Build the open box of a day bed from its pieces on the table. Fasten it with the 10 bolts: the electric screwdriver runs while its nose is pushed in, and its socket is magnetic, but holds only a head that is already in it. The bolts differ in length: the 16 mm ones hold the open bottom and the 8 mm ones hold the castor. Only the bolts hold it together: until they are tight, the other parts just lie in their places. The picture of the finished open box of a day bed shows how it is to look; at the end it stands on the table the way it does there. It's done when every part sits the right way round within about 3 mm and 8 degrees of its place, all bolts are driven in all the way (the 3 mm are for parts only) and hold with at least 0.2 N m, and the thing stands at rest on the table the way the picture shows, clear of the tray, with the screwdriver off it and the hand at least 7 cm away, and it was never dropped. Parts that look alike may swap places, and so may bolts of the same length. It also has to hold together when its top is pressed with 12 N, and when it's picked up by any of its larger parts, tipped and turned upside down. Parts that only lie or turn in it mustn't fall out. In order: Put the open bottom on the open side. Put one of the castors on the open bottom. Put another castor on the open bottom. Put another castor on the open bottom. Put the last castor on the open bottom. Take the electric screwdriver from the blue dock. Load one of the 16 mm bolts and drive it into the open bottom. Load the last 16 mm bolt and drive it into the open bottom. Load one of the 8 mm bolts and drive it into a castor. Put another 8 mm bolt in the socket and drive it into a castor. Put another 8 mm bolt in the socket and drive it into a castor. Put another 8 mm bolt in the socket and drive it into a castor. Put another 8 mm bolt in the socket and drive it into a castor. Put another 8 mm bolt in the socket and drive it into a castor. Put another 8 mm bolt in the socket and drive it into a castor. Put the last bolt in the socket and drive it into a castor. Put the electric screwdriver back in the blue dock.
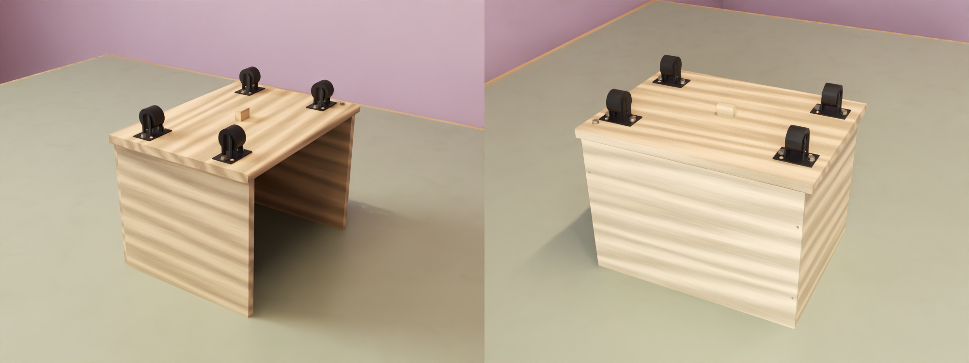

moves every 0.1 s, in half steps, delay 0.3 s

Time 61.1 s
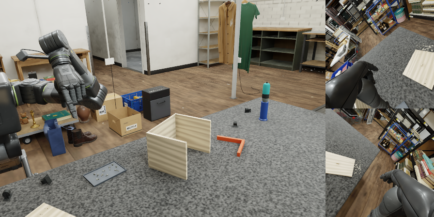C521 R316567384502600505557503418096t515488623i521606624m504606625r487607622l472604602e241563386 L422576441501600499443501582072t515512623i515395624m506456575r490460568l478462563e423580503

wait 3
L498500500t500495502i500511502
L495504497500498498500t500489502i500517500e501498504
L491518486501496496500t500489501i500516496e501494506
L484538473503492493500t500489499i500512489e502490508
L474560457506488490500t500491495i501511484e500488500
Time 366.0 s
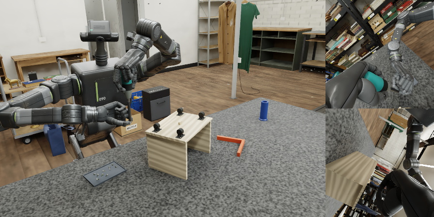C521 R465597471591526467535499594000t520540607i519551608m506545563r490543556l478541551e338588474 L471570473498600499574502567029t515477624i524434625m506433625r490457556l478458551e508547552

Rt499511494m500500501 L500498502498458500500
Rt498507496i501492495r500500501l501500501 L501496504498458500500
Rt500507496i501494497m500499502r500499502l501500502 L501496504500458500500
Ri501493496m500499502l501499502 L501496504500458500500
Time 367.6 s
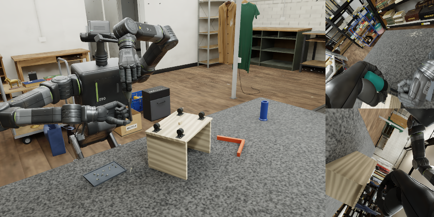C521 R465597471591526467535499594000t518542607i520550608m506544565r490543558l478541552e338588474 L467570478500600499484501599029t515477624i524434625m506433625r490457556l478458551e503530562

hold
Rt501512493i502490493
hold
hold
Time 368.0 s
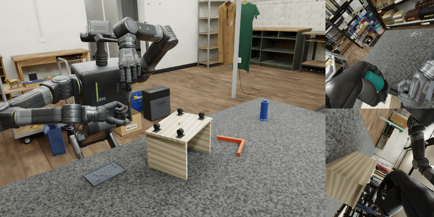C521 R465597471591526467535499594000t518542607i520550608m506544565r490543558l478541552e338588474 L467570478500600499484501599029t515477624i524434625m506433625r490457556l478458551e503530562

Rt501511493
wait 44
Lt504472491
hold
hold
hold
hold
hold
hold
hold
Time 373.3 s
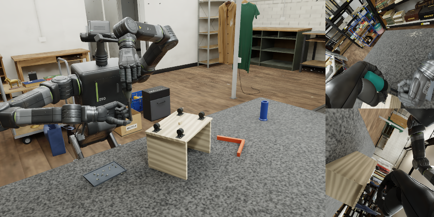C521 R465597471591526467535499594000t518542607i519550608m506544565r490543558l478541552e338588474 L467570478500600499484501599029t516477624i524434625m506433625r490457556l478458551e503530562

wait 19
L501486504
L501468506
L513452511e494484510
L538446524500502500500
L568454538500504500500
L591468549500506500500t502473491
L601480555500506500500e566512557
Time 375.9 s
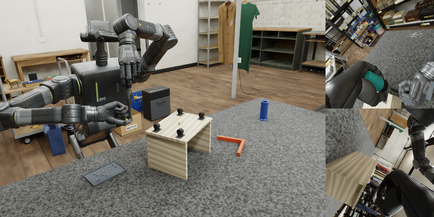C521 R465597471591526467535499594000t518542607i519550608m506544565r490543558l478541552e338588474 L467565478500600499485501599029t516477624i524433625m506434625r490457556l478458551e502529562

L603486557500506500500
L592486551500506500500t502473492
L571486541500506500500e540514542
L545488529
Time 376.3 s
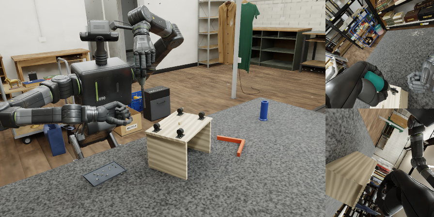C521 R466597471591526467535499594000t518542607i519550608m506544565r490543558l478541552e338588474 L483559486500600499488501599029t516477624i524433625m506434625r490457556l478458551e512529571

L522492516
hold
L500496502
hold
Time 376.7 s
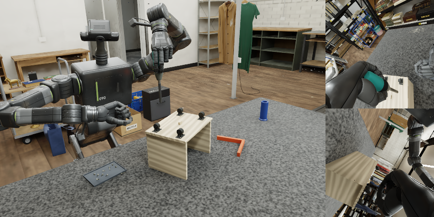C521 R465597471591526467535499594000t518542607i519550608m506544565r490543558l478541552e338588474 L497557494500600499491501600029t515477624i524434625m506433625r490457556l478458551e521532580

hold
hold
hold
hold
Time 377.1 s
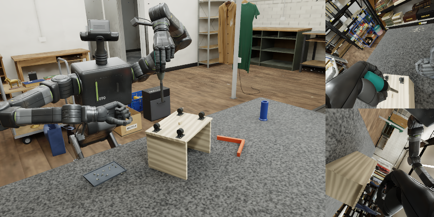C521 R465597471591526467535499594000t518542607i519550608m506544565r490543558l478541552e338588474 L498557494500600499491501600029t515477624i524434625m506433625r490457556l478458551e521532580

hold
hold
hold
hold
hold
hold
hold
Lt503473492
hold
hold
hold
hold
hold
hold
hold
hold
Lm500512495
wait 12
Lt504472492
hold
hold
hold
Lt502472491
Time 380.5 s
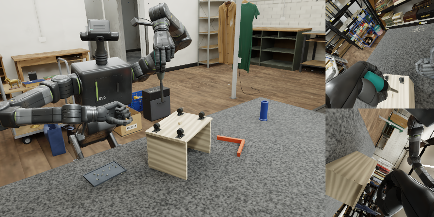C521 R465597471591526467535499594000t518542607i519550608m506544565r490543558l478541552e338588474 L498557494500600499491501600029t516478624i524434625m506434625r490457556l478458551e521532580

hold
hold
hold
hold
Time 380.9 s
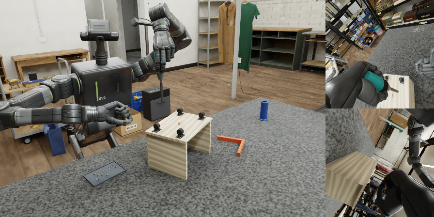C521 R465597471591526467535499594000t518542607i519550608m506544565r490543558l478541552e338588474 L498557494500600499491501600029t516477625i524434625m506434625r490457556l478458551e521532580

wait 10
Lm500511496
hold
hold
R499500504i502491494
R495510505t500508495i501494496m500500502r500499502l501500501
R487524507498498502500t500503498i500499499m500501504r500498504l501498503
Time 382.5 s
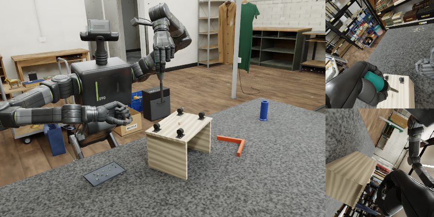C521 R465597471591526467535499594000t518542607i519550608m506544565r490543558l478541552e338588474 L498557494500600499491501600029t516477625i524434625m506433625r490457556l478458551e521532580

R477544505496488509500t499494499i499508500m500499504r500498507l501498506
R470558505491476516500t499493500i499508500m500497505
R466558502485460526500m500498505r500500504
R467552501479450533500r500500502l500500502
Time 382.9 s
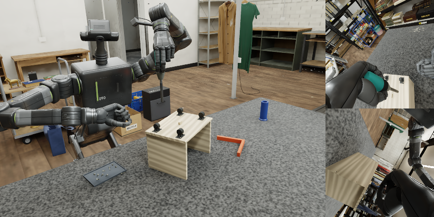C521 R464600472591527467534499594000t518542607i519551608m506545567r490541560l479540554e337589475 L498557494500600499491501600029t516477625i524434625m507433625r490457556l478458551e521532580

R467544499474442541500
R469542499471442545500m500501501
R471540498470442548500m500501501
R473540500470444550500
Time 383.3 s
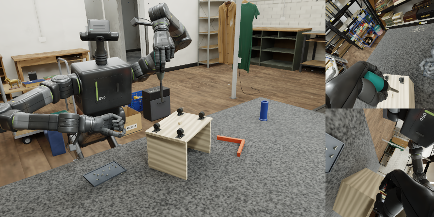C521 R458612473591540488507513599000t517535607i518559608m507542573r490540566l479539559e338589474 L498557494500600499491501600029t516477625i524434625m507433625r490457556l478458551e521532580

R476540501471446552500
R478538501469448554500
R478538503467450555500
R477538505466452557500e599462492
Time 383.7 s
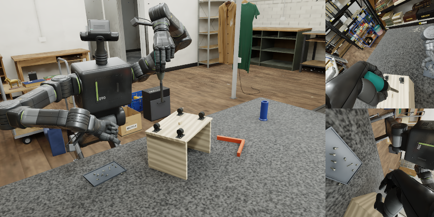C521 R452622474575565511464527589001t517535607i518559608m507543574r490540566l479539559e351584469 L498557494500600499491501600029t516477625i524434625m507433625r490457556l478458551e521532580

R477540507464456559500
R477540507462458560500
R479540509464464557500e599474510
R481542508468470550500e596464517
